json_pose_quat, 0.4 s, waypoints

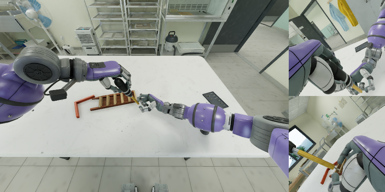R 456 37 887, -30 95 -11, 95 31 9, 14, tips 18 27 107, 17 67 108, 6 44 74, -10 40 66. L 429 79 1047, 19 -34 -92, -44 81 -39, 22, tips 15 -24 125, 24 -62 125, 6 -61 126, -10 -43 56. Base. Head 0 50. Camera 163 0 1309, 64 0 -77, 0 -100 0
{"right": {"position": [0.456, 0.037, 0.887], "rotation": [0.520, -0.415, -0.619, -0.418], "gripper": 0.014, "thumb": [0.018, 0.027, 0.107], "index": [0.017, 0.067, 0.108], "middle": [0.006, 0.044, 0.074], "ring": [-0.010, 0.040, 0.066]}, "left": {"position": [0.429, 0.079, 1.047], "rotation": [0.049, -0.243, 0.950, -0.192], "gripper": 0.022, "thumb": [0.015, -0.024, 0.125], "index": [0.024, -0.062, 0.125], "middle": [0.006, -0.061, 0.126], "ring": [-0.010, -0.043, 0.056]}, "base": [0.000, 0.000, 0.000], "head": [0.000, 0.873]}

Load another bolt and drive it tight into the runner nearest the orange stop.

{"right": {"position": [0.459, 0.027, 0.889], "gripper": 0.023, "thumb": [0.016, 0.019, 0.107], "index": [0.016, 0.075, 0.108], "middle": [0.006, 0.044, 0.073]}, "left": {"position": [0.427, 0.083, 1.059], "gripper": 0.007, "thumb": [0.017, -0.047, 0.118], "index": [0.022, -0.053, 0.122], "middle": [0.006, -0.049, 0.120]}}
